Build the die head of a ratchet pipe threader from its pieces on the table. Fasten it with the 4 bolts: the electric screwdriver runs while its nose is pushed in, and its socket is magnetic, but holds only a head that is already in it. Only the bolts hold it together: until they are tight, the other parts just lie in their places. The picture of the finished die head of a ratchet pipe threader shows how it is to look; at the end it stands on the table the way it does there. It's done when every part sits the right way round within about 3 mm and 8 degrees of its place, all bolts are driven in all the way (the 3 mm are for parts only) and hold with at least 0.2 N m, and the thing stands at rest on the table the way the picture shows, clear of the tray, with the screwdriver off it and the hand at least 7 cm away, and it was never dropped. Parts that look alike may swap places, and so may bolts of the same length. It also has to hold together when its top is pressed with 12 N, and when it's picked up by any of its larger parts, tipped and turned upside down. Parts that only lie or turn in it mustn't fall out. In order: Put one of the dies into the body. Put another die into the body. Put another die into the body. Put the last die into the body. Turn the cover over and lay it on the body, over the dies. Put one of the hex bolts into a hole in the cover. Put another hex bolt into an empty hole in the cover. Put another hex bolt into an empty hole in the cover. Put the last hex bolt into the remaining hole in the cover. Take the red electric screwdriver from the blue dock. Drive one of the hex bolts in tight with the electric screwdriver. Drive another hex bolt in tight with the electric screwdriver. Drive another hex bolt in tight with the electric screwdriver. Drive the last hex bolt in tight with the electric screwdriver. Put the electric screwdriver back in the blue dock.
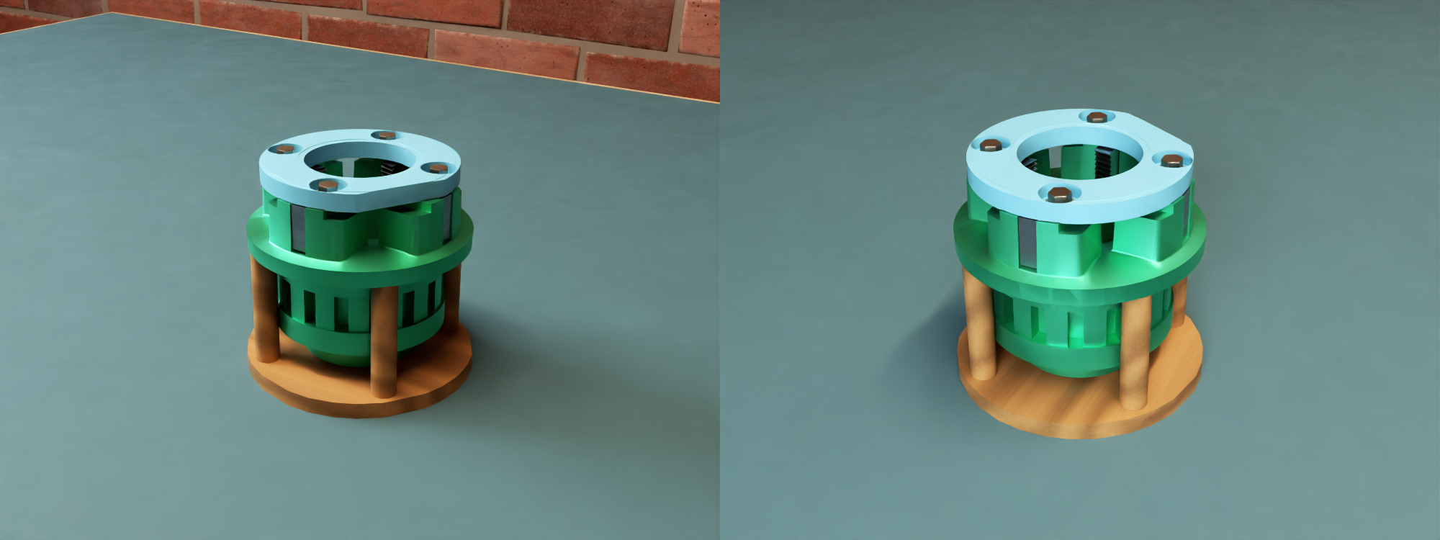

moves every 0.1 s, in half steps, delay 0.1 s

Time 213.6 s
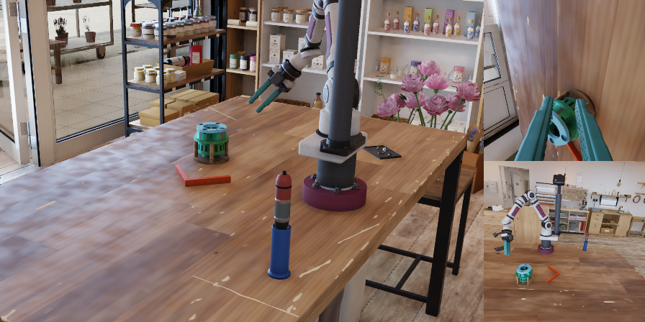C519 R516626750436575518561563453027

R611508536516554483500
R614510531513552476500
R615512527510550472503
R616514523505546468500
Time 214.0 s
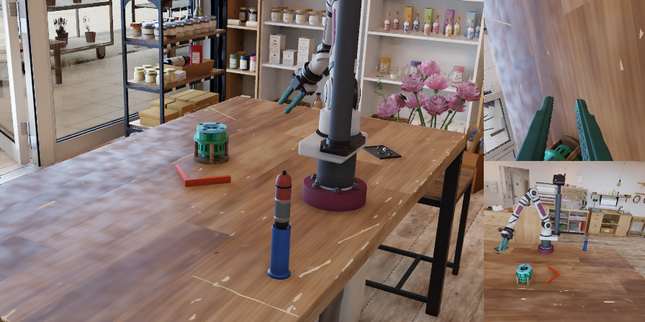C519 R541628757459578547547562438027

R617518515499544467500
R619518509495544468495
R602518502489538473494
R567512502492524482500
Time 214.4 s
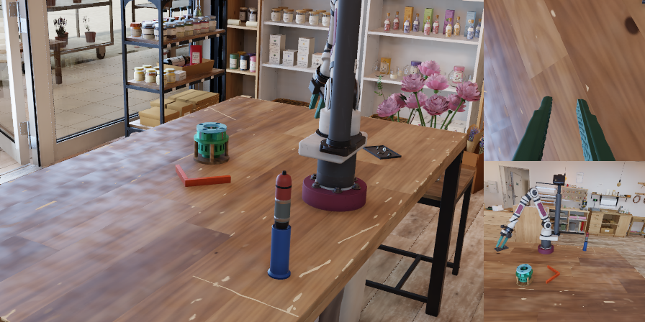C519 R566632759493584553537552423030

R530504504496512491500
hold
hold
hold
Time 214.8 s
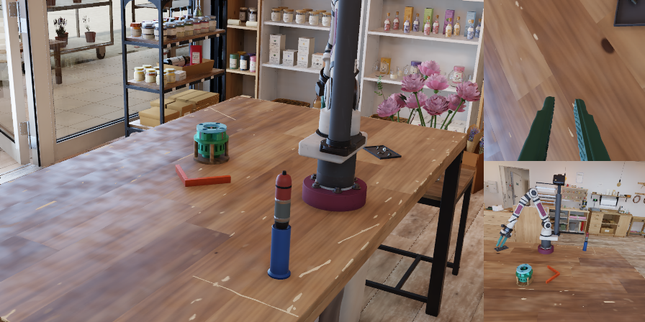C519 R572634759502586551533547419024

R500498502
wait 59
R502500500
R511502498498504498500
R524502495497510495500
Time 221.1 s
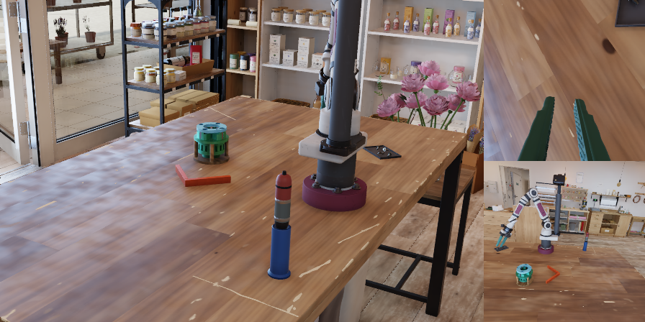C519 R572633759502586551533548419024

R545506489494520490500
R567510486490530488500
R584514481485536486500
R595516477478540487500
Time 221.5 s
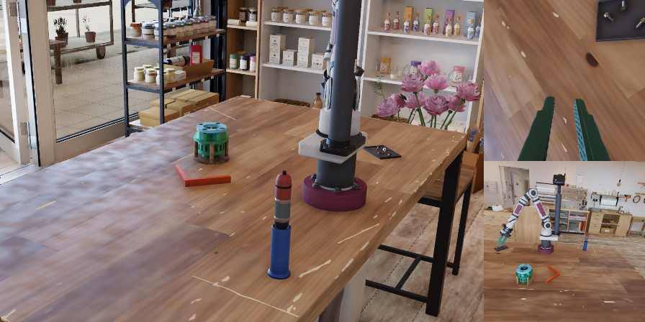C519 R581635757514588546525542413024

R594522473473542494500
R588530470469544503500
R584536471468544514500
R579538474473542523500
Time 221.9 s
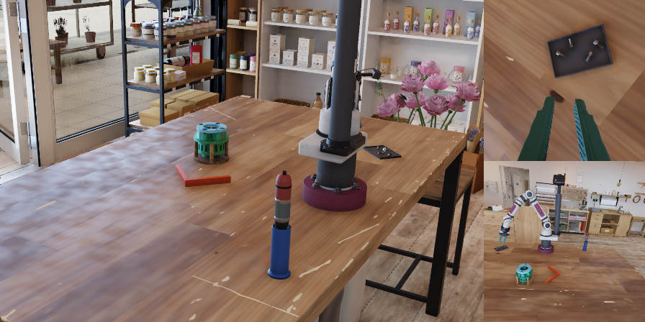C519 R601640752526594523498524403024

R571540476479540530500
R558542480487536534500
R542540487494526527500
R528536492498516518500
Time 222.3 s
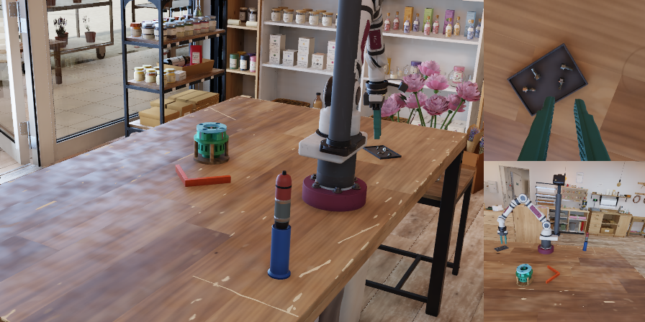C519 R615648747508600501467504406024

R515528495500510510500
R504518499
R502508500
hold
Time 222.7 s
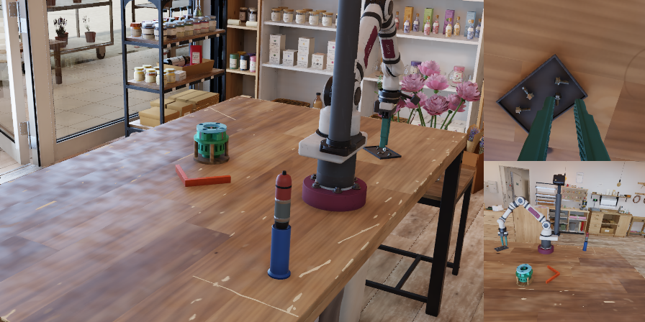C519 R619654746499600500459499409024

hold
hold
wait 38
R500500500498500500503
R502504502
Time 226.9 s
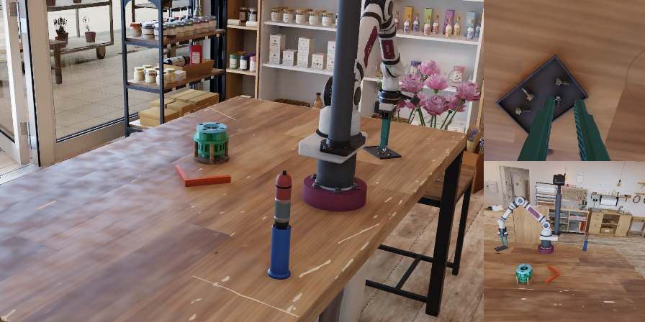C519 R619655746499600500459500409024

R503510505500500500494
R505518505
R505522505
R505522505500500500504
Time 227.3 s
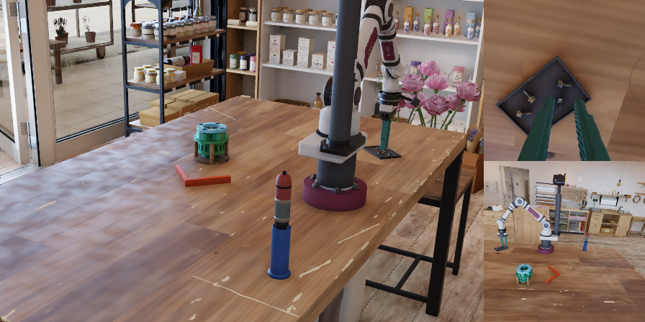C519 R620657747499600500459499409024

R503522503
R502516502
R500508502
hold
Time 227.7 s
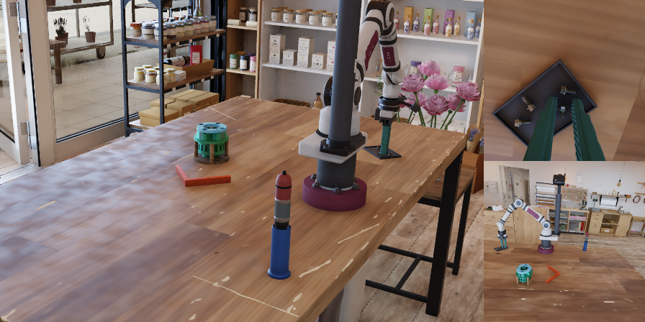C519 R620661747499600499459499409018

hold
R500500500
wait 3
R502502500500500500482
hold
hold
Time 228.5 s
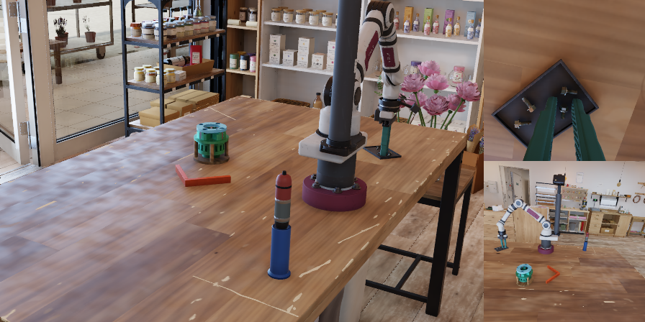C519 R620662747499600500459499409018

hold
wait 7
R500498500
R500492500
R500484500
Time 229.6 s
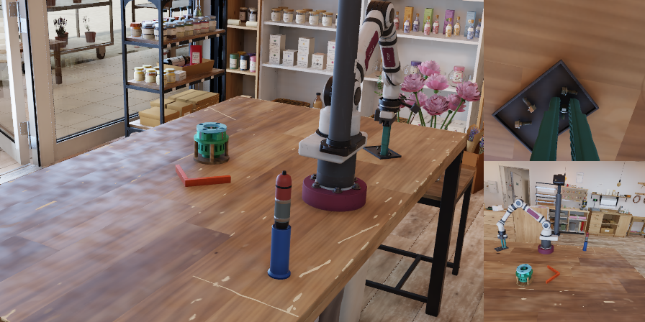C519 R620661748499600500459499409011

R502476500
R498466500500502500500
R488456499500508502500
R473452502499514504500
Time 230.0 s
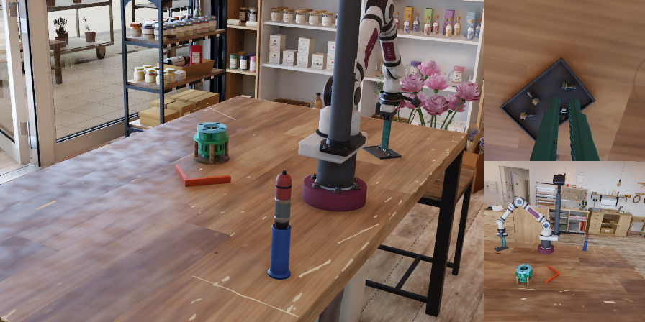C519 R620655748499600500458500409011

R458450507500522508500
R440450512499528512500
R422452512499536516500
R410454511498542518500
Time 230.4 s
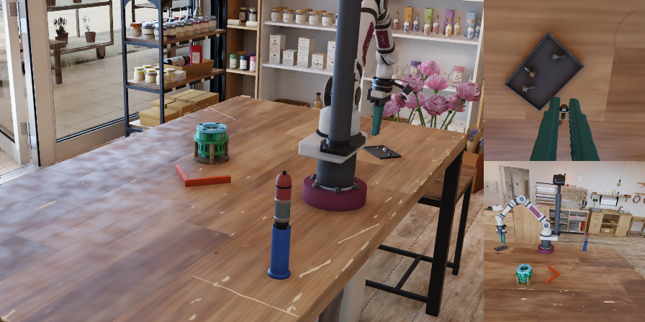C519 R610644749494600501443497418011

R399456511496544520500
R396460506493544521500
R395464502491544523500
R394466500489542524500
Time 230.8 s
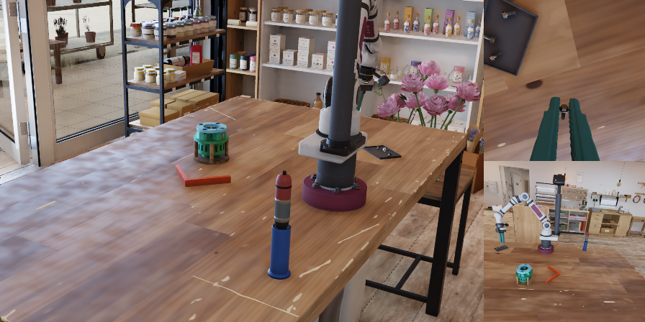C519 R589635751482598502421486441011

R392468497487542524500
R391468495482542525500
R391470491478542524500
R392472487475540523500
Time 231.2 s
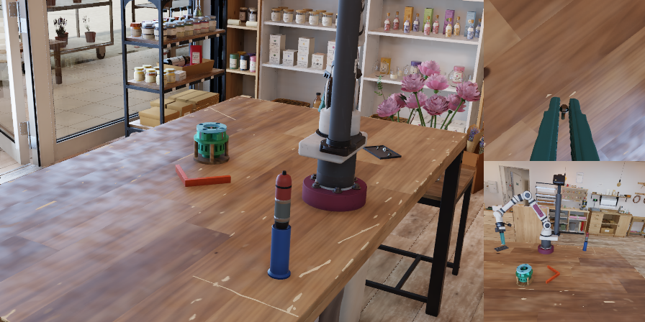C519 R566628750467594499410468470011

R393478483472538525500
R394484479468538524500
R395488475465538521500
R396490471461536520500
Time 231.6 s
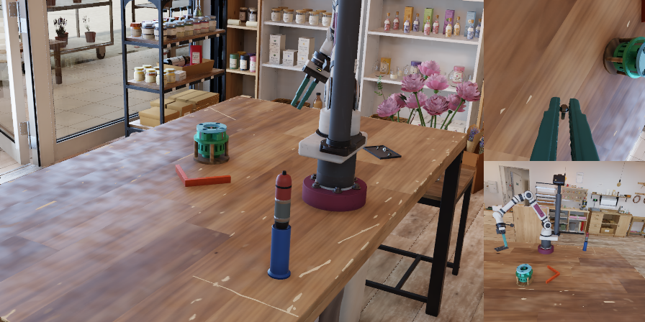C519 R544624746452587491412452504011

R397490467457534519500
R399492466453532517500
R399496464450532514500
R400500462446530511500
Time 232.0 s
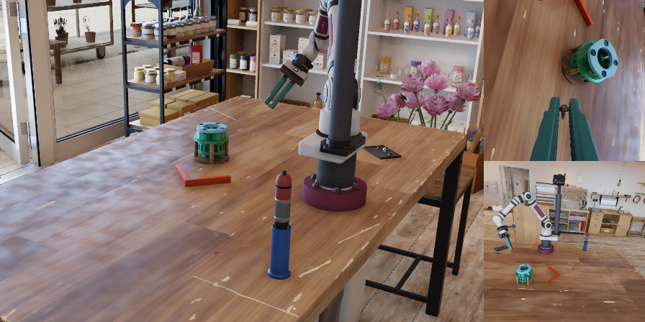C519 R522622739439576478423451541011

R400502460445528509500
R405506459443528506500
R410510460444526504500
R423514461449520501500
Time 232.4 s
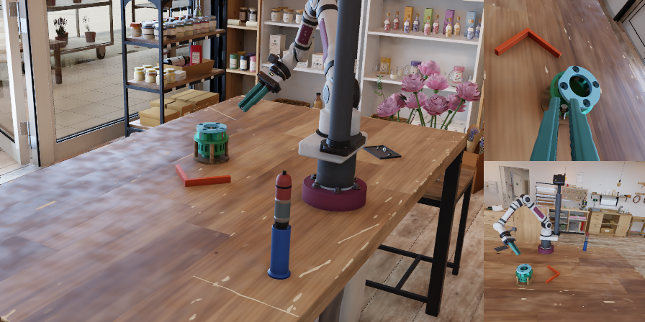C519 R502623731430562463437471572011

R438520464455516499500
R455524472464512498500
R467526483474510498500
R480524489486506499500
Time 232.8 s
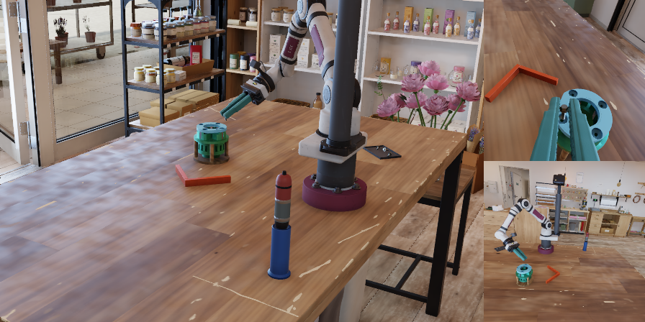C519 R490627724427550453444496583011

R493520494494502499500
R500512498
hold
hold
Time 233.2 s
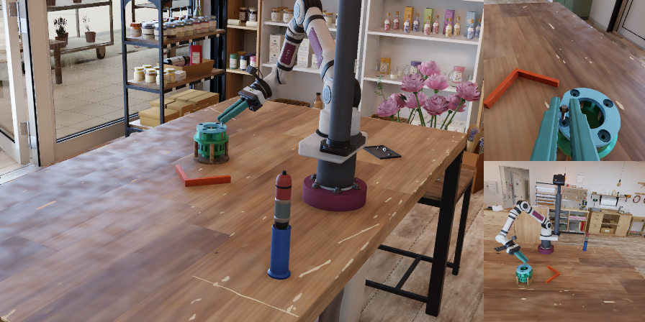C519 R488631723426548452446500584011

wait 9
R500502500
R499506504499502504500
R499508506497502505500
R497510503
R498510502
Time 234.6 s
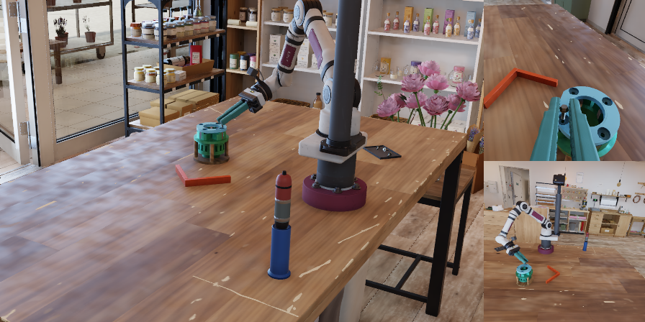C519 R488632723425546452446500584011

R498510500
R498508500
hold
R498504498
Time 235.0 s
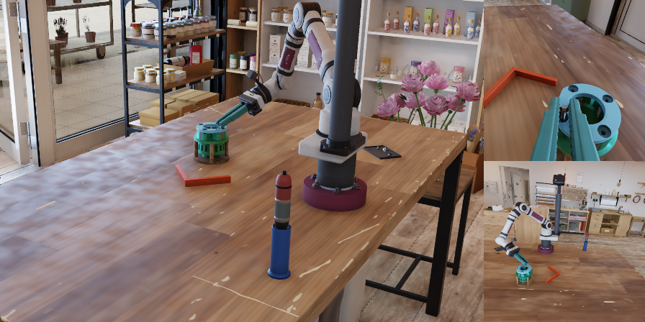C519 R487633724425545452446500584011

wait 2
R498506498500500502500
hold
R498506498497500505500
R498506498494500509500
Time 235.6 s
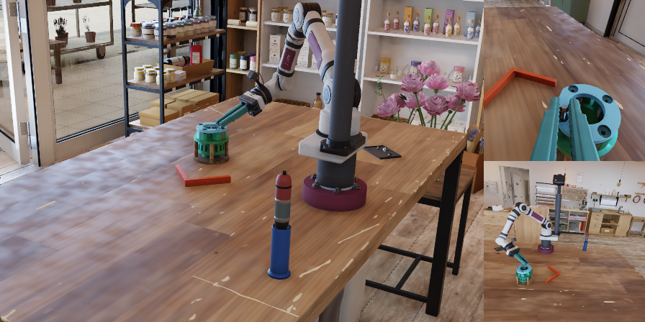C519 R487633723424544452447499585011

R500506500491500512500
R502508500488500516500
R500500500500500500500
hold
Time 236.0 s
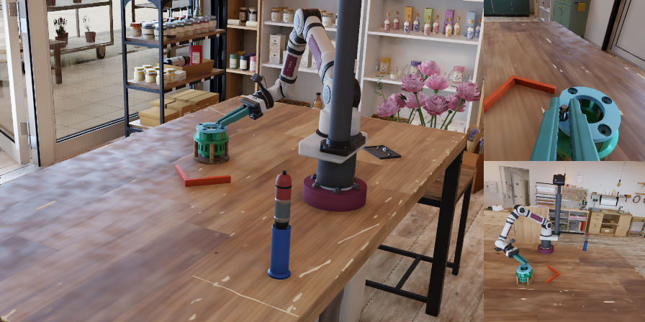C519 R488633724420532450447499585011

hold
hold
hold
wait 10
R500496500
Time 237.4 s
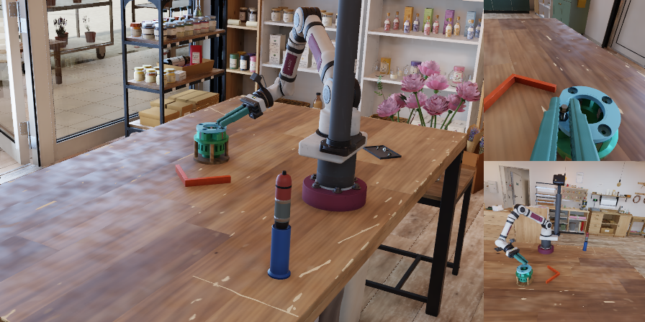C519 R488633724421537451447499585011

R500494500
hold
R498498500
hold
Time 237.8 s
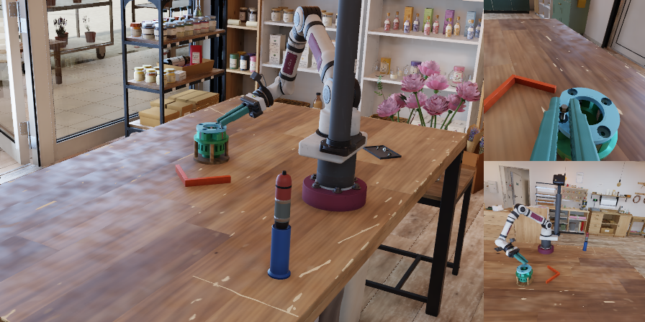C519 R488632724421537451447499585011

R500500500
R502500500502500498500
R502500502508500490500
R499498504512500484500
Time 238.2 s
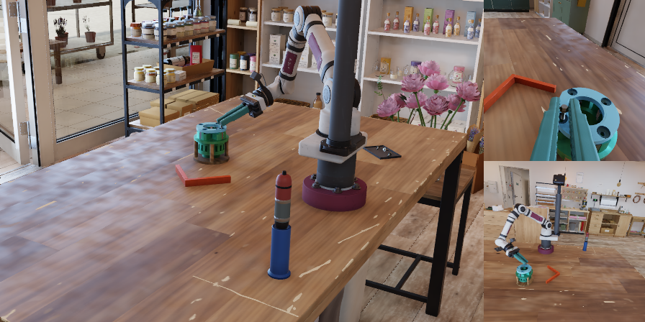C519 R488632724422539451447499585011

R499498504508500490500
hold
hold
hold
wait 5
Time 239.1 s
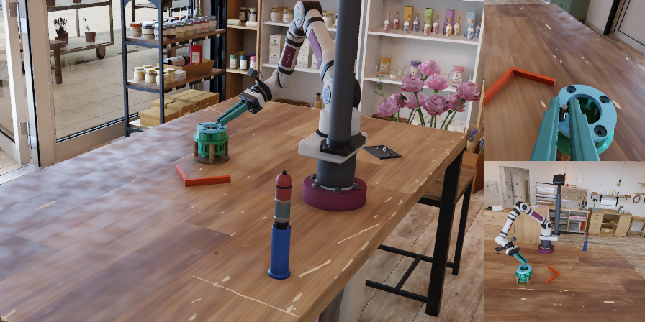C519 R488632724424546453447498585011

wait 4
R501504496
R500508492500498500500
R499506494
R500504498
R500504500
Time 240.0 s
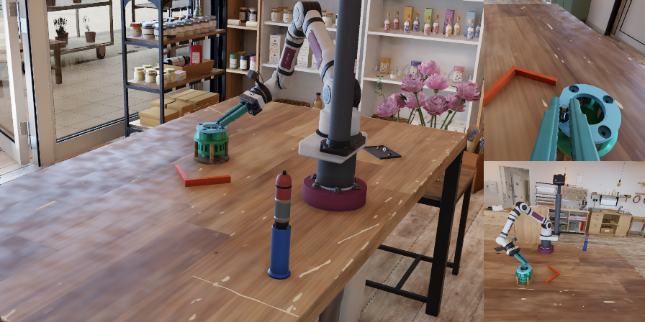C519 R488633723425546453446498584011

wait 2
R500500500
hold
R498502500497500503500
R500502500496500507500
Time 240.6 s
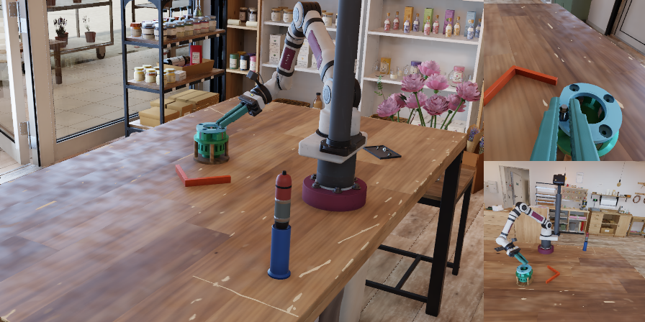C519 R488634723425546453446498584011

R500502500494500511500
R502502500491500514500
R502500500488500518500
R502500500488500518500
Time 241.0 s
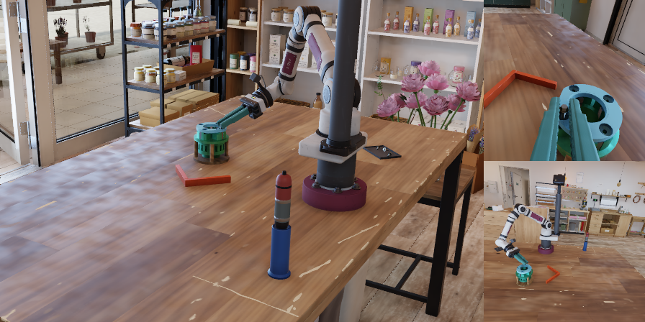C519 R488634723422538451446498584011

R502500500490500516500
R502502500491500512500
R502504500494500511500
hold
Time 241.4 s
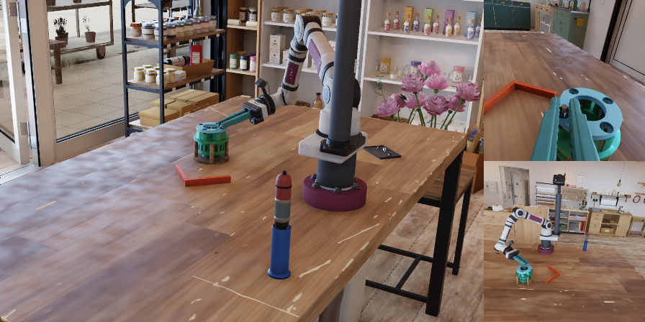C519 R488634724418525448446498584011

hold
hold
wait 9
R500500500500500500515
R500500500500500500508
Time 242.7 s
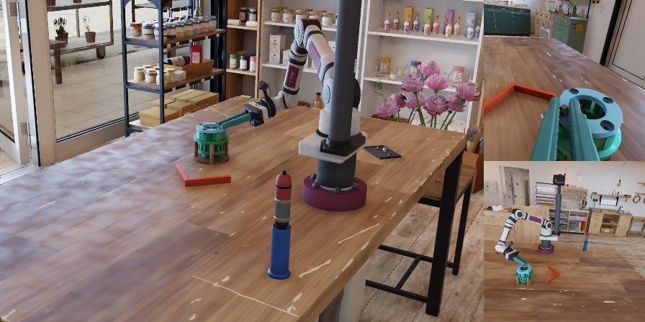C519 R489635724417522448446497584011

hold
hold
hold
hold
